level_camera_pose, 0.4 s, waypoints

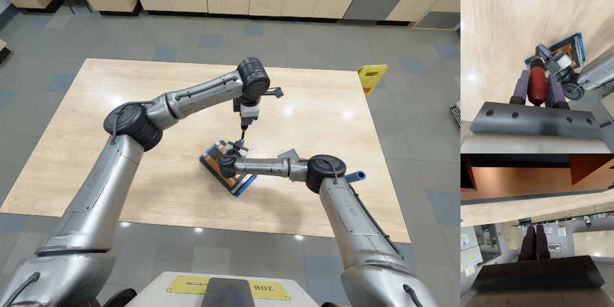R 50 663 307, 35 52 78, -91 0 41, 3. L 56 474 325, -1 100 0, 10 0 -99, 30. Base. Camera 734, 0 93 36, 100 0 0
R512666327535552578409500541003 L514618331499600500510500401030 B500500500

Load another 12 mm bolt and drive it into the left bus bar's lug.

R512665327535552578409500541000 L514619331499600500511500401000
